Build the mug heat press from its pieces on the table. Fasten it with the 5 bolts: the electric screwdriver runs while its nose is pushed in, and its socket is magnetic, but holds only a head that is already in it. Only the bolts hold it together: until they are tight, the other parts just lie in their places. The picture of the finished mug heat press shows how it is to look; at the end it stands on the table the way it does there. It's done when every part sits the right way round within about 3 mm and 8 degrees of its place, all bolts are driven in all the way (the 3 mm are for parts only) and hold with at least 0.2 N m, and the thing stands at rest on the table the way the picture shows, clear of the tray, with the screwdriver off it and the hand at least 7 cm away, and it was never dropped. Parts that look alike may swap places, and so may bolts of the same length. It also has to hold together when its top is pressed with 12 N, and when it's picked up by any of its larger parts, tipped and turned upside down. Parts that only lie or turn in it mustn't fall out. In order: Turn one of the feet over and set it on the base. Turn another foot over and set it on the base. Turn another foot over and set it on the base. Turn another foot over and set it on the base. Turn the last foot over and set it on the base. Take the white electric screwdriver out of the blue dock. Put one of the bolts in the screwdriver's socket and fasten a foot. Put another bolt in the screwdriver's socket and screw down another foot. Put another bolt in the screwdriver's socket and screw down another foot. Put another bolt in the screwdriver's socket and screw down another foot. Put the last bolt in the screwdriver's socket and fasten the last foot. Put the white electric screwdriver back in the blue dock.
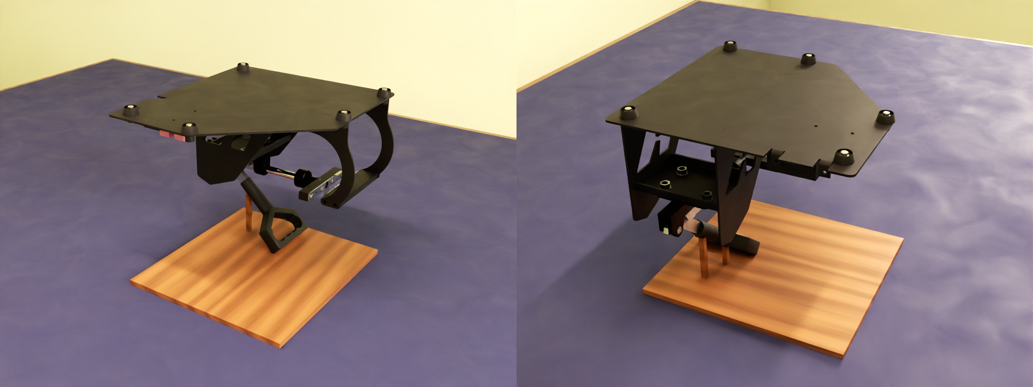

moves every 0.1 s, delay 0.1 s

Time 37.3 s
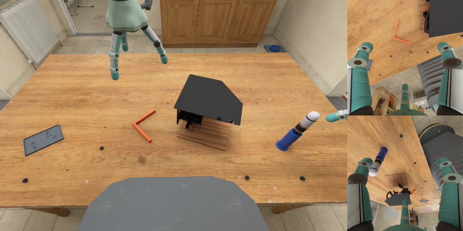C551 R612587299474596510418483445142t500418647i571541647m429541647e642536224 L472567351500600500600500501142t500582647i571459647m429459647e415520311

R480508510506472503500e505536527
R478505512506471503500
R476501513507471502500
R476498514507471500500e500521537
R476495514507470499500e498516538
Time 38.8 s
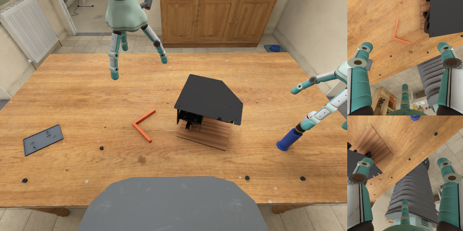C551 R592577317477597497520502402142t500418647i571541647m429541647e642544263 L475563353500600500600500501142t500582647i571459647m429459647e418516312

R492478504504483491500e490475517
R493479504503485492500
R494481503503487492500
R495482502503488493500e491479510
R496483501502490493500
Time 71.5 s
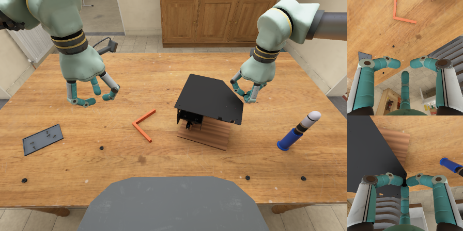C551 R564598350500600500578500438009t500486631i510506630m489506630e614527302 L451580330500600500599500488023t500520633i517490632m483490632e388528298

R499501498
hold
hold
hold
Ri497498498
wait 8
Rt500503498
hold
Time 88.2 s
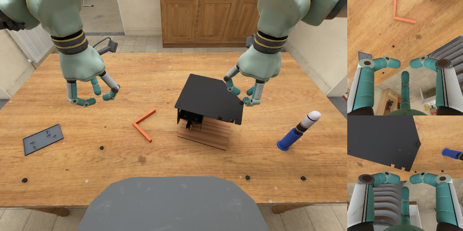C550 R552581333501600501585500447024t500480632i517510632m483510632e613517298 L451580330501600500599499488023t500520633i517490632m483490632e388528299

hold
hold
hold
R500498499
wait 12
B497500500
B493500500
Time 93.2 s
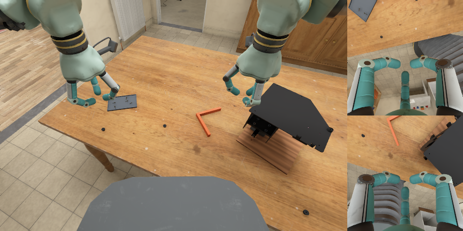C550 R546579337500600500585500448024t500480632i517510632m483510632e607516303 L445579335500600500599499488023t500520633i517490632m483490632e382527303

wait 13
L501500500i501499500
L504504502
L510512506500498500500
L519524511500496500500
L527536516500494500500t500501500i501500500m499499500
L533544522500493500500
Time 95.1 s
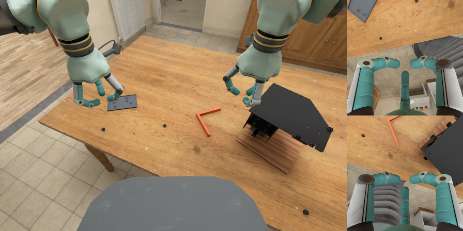C550 R545579337500600500585500447024t500480632i517510632m483510632e607516303 L448582337501600500599499490024t500520633i518490632m483490632e385529306

L537548526500491500500
L540550529501490500500t500501500
L541551529501488500500m499499500
L540551528501488500500
L538552527501487500500
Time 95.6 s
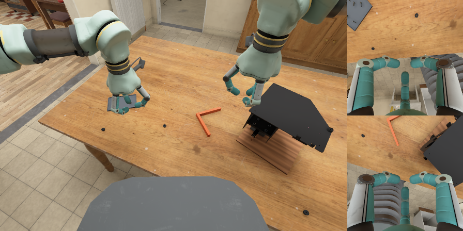C551 R547582331500600500585500447024t500480632i517510632m483510632e609518296 L464604342500600499600500502026t500521633i518490632m482489632e401544313

L537552527501488500500
L536553527501488500500
L535553525501489500500
L532553522501490500500
L528553519501492499500
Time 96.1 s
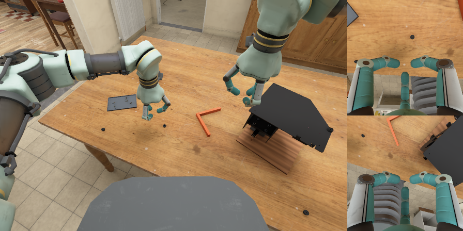C551 R547582331500600500585500447024t500480632i517510632m483510632e608518296 L480626354500600499598501519027t500521633i518490632m481489632e419558321

L522550515501495499500
L513539509501497499500
L506527504
hold
L500505499501500500500
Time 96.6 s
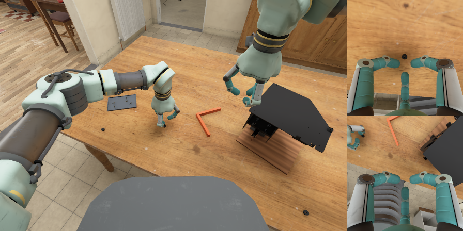C551 R547582331500600500585500447024t500480632i517510632m483510632e608518296 L488645360500600499596500527027t500522633i518490632m481489632e431571321

L499500499
hold
hold
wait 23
L499500499
L499503498
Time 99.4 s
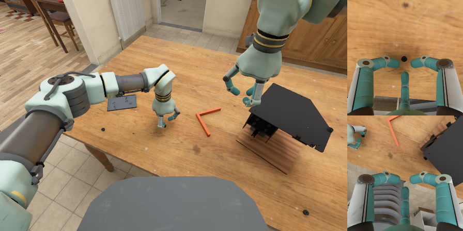C551 R547582331500600500585500447024t500480632i517510632m483510632e608518296 L489647360500600500596500527027t500522633i518490632m481489632e431572321

L499505498
L498506498
L498506498
L498506498
L498505498
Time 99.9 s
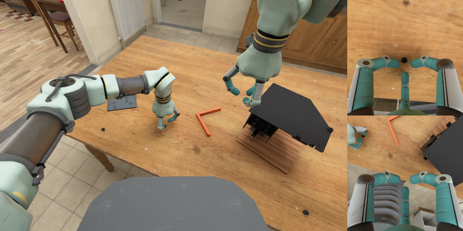C551 R547582331500600500585500447024t500480632i517510632m483510632e608518296 L488649359500600500596500527027t500522633i518490632m481489632e431573321

L498505498
L498506498e502509498
L498506498
L498506499
L498506499
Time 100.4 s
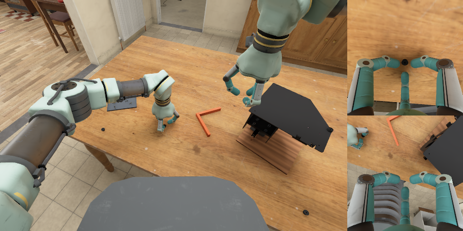C551 R547582331500600500585500447024t500480632i517510632m483510632e608518296 L488652359500600500596500527027t500522633i518490632m481489632e431576320

L498506499
L498506498
L498506498
L498505498
L498504498
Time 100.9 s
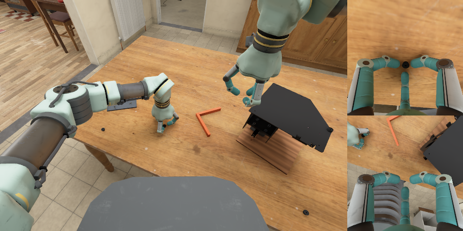C551 R547582331500600500585500447024t500480632i517510632m483510632e608518296 L487655359500600500596500527027t500522633i518490632m481489632e431578320

L498503498
hold
L499501499
L499501499
L500501499
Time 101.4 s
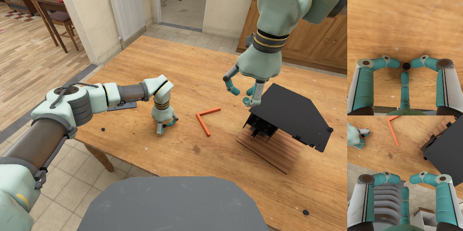C551 R547582331500600500585500447024t500480632i517510632m483510632e608518296 L487657359500600500596500527027t500522633i518490632m481489632e431579319

hold
L499498499i501499500
Li501499501
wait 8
Lt500499500i499501499m500501500
L500497499t500497499i496503498m503502499
L500496499i496502498
Lm503502499
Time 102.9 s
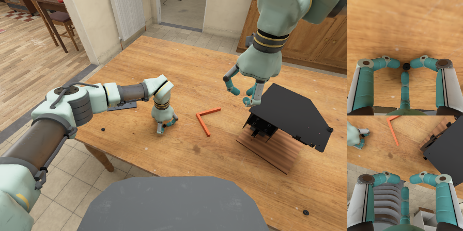C551 R547582331500600500585500447024t500480632i517510632m483510632e608518296 L487657359500600500596500527024t500520632i517490632m482490632e431579319

Lt500498499i498501499m502501499
Lm502501499
Li498501500
Lt500499500
Lt500499500m501501500
Lt500499500i499501500m502501500
Lt500499500i499501500
Lt500498500i499501500
Li499501500
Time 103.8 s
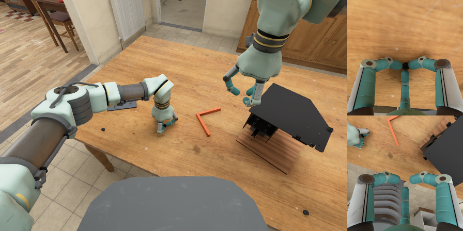C551 R547582331500600500585500447024t500480632i517510632m483510632e608518296 L487656359500600500596500527015t500517631i513492631m487492631e431578320

Li499501500m501501500
Lt500499500i498501500
Lt500499500m501501500
hold
Lt500498500m502501500
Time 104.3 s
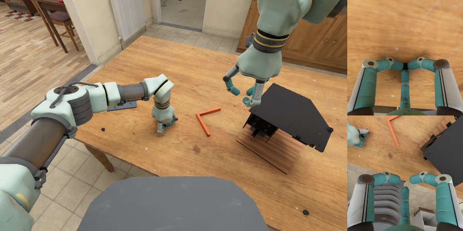C551 R547582331500600500585500447024t500480632i517510632m483510632e608518296 L487656359500600500596500527012t500515631i511494631m488493631e431578320

Li499501499
Li498501499
hold
Lt500498499m502501499
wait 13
Lt500497499i497502499m503502498
L500499499
L500498499
L500495499
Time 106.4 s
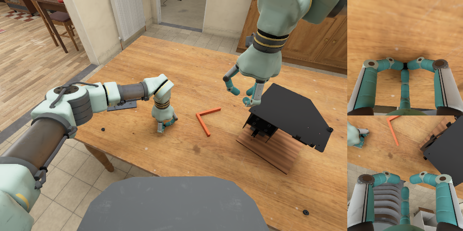C551 R547582331500600500585500447024t500480632i517510632m483510632e608518296 L487656359500600500596500527011t500514632i511494631m488493631e431578320

R498499498500500501500 L501492498i496502497m504502497
R497499496500500504500 L500485497t500497498i496503497m505503497
R494499493500500509500 L500477495500500499500t500496497i495503496
R491500492500499519500 L500467491500502495500m506503496
R488502493500499528500i501501500 L502458486501505489500
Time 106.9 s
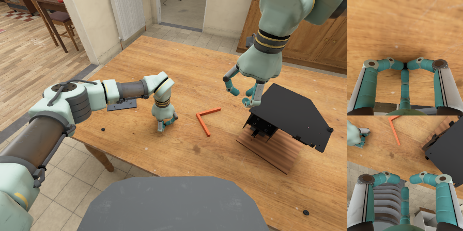C551 R546582330497600500585503447024t500480632i517510632m483510632e610519295 L488652358500600500596500527010t500513632i511494632m489493631e431576320

R485503494500499535500 L505451480502510481500
R485502496500499540500 L507446476503514473500
R484501497500499542500 L507445472504517467500i494503496
R485501498500499543500 L506446469506518463500
R486501498500500543500 L506450470508517462500
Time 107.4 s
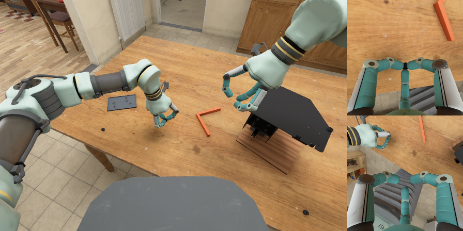C551 R539583328452588499575541448025t500480632i517510632m483510632e624537287 L490633351527596501595473513010t500513632i511494632m489493631e413572317

R486502499501500543500m499500500 L507453471510517461500
R486502500501500543500 L508456473512516461500
R484503501501500543500 L509458474513514461500
R481503500500501543500e500551491 L510458473515513461500
R477504500500501542500 L512457472516511461500
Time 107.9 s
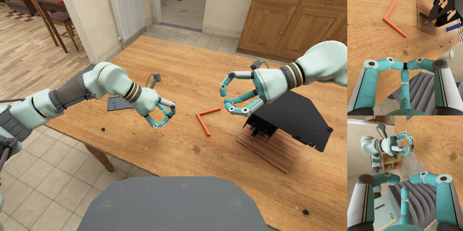C550 R530580334411545498540577450025t500480632i518510632m482510632e631555283 L493611345572569501568428486010t500513632i511494632m489493631e391580308

R473503500500501534500 L516454473518509460500
R470502499501501524500 L520451475518507461500
R472500499501501514500 L523450481517504464500
R476500499 L525453486515503468500
R484499499 L522462492511501476500t500496498
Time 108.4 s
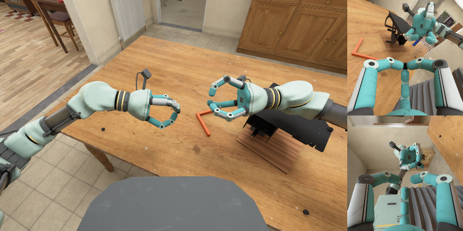C550 R520580334400503499503587450025t500480632i518510632m482510632e627573284 L501591335597522501521411460010t500513632i511494632m489493631e389597295

R490499499 L517473496507501484500
L509484499504500492500
R497499498 L504492499
L501497499
hold
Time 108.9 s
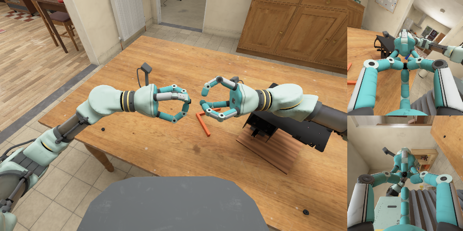C550 R515581334400500499501587450025t500480632i518510632m482510632e625575286 L507580334600500501501413450010t500513632i511494632m489493631e395605294

hold
hold
hold
hold
hold
hold
Lt500496497
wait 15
Lm506503497
R498498498 Li494502496
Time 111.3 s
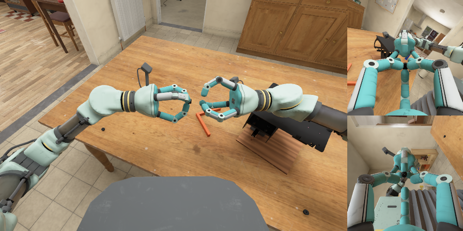C550 R515581334400500499501587450025t500480632i518510632m482510632e625575286 L508580334600500501501413450010t500513632i511494632m489493631e396605294

R496498498
R493498497 Lm506503496
R491499497 Li494503496
R488498498
R486498498
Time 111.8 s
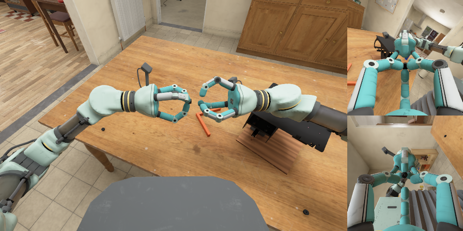C550 R514580334400500499501587450025t500480632i518510632m482510632e625576287 L508580334600500501501413450010t500513632i511493632m488493632e396605294

R485497499
R486498498
R487498498
R489499498
R492499499
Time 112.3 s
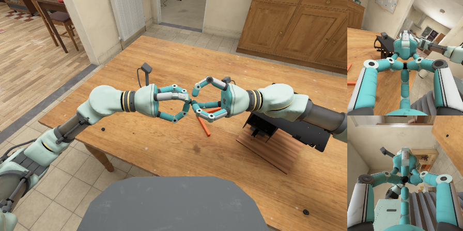C550 R508580334400500499501587450025t500480632i518510632m482510632e622577290 L508580334600500501501413450010t500513632i511493632m488493632e396605294

R493500499
R495499499
R496499499
Lm507503495
hold
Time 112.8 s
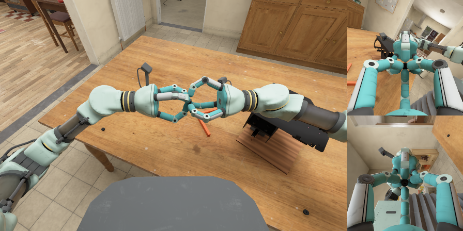C550 R506580334400500499501587451025t500480632i518510632m482510632e621577291 L508580334600500501501413450010t500513632i511493632m488493632e396605294

Lt500497498
hold
hold
hold
hold
hold
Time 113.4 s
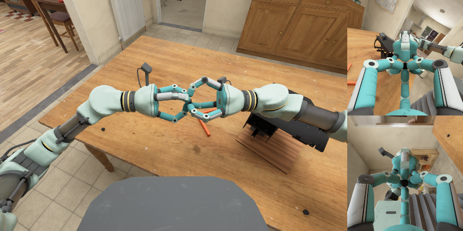C550 R506580334400500499501587450025t500480632i517510632m482510632e621577292 L508580334600500501501413450010t500513632i511493632m489493632e396605294

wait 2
Ri499499500m501500500
R498499498t500503499i497498498m503498498
R498500498t500504498i495497497m505497497
R497500498t500505497i494496496m507496496
Rt500503499i497498499m504498499
R497498499t500503500i496498499m504498499
Ri497499499
R497498498t500502499
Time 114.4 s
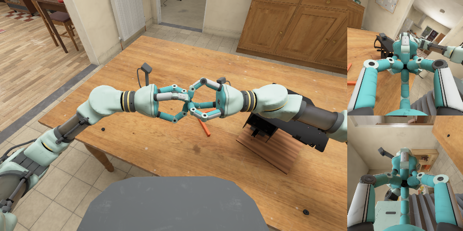C550 R505580334400500499501587451013t500484630i512506629m488507629e620578292 L508580334600500501501413450010t500513632i511493632m489493631e396605294

Rt500504499i496498499m504498499
hold
R498499498 Li494502496
Rm504498498
Ri496498498
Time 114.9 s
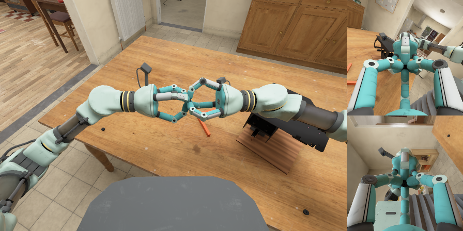C550 R505580334400500499501587451011t500486631i511506630m489506630e620577292 L507580334600500501501413450010t500513632i511493632m489493631e396605294

hold
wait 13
Li494502497m506502496
Lt500499499i497501498m503501498
Lt500501500i501500500m499500500
Lt500502500i502499500m498499500
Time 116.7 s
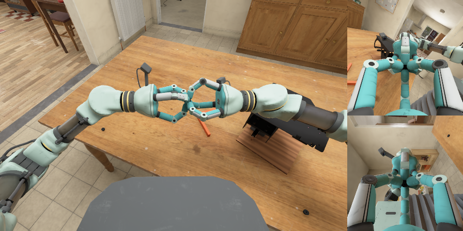C550 R505580334400500499501587451010t500486631i511506630m489506630e620577292 L507580334600500501501413450010t500513631i511493631m489493631e396605294

Ri496499498 Lt500504500i503498500m497498500
Lt500505501i504498501m496497501
Lm496497501
Lt500503500m496497501
Lt500501500m496498502
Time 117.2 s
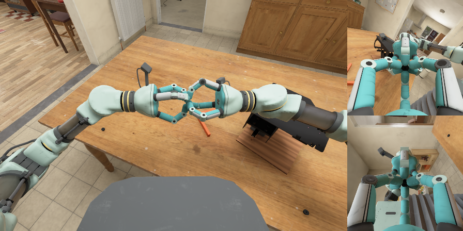C550 R505580334400500499501587450010t500486631i511506630m489506630e620578292 L507580334600500501501413450018t500518632i514491632m486492630e396605294

Li501499500m497498502
Lm499499501
Li501499500m501500500
Ri497498499 Lt500501500i501500500
Lt500501501i501500501
hold
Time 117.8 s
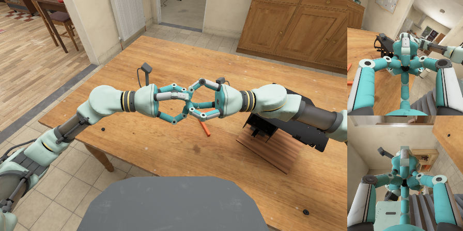C550 R504580333400500499501587450010t500486631i511507630m489506630e620578292 L508580334600500501501413450022t500519632i516490632m483490632e396605294

Ri496498498
hold
hold
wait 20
Rm503497498
hold
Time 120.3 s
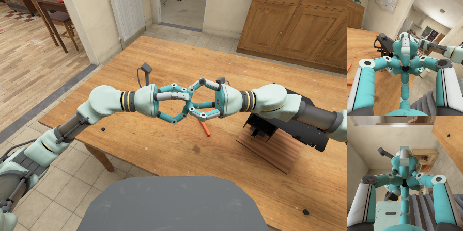C550 R505580333400500499501587450010t500486631i510506631m489506630e620578292 L508580334600500501501413450023t500520633i517490633m483490632e396605294

hold
Ri497497497
Rm504498498
hold
R501499499i497498498 L499498499i501500500m500500501
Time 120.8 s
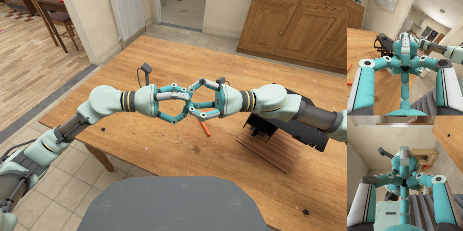C550 R505580333400500499501587450010t500486631i510505630m489506630e620578292 L508580334600500501501413450023t500520633i517490633m483490632e396605294

R503499500 L498497499t500501500m499500501
R507498500 L495497499
R512498500t500504497e506494495 L490498498
R522498501500500498500 L481501499499500501500
R531499503499500496500 L472503501498500502500i501499500
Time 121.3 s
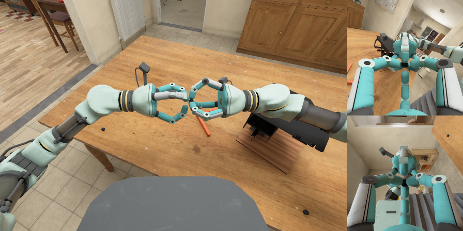C550 R507580334400500499501587450010t500486631i511506630m489506630e621577291 L506580334600500501501413450024t500521633i517490633m483490633e395605294

R541499509498500491500t500503498 L464508505495500506500
R548499514496500485500i496499498 L458513508491499510500
R555500521494501478500 L451520512486498516500
R559502526493501473500 L445525514482497521500t500501500m499499500
R561502532492502468500i497498498 L443529515479496525500
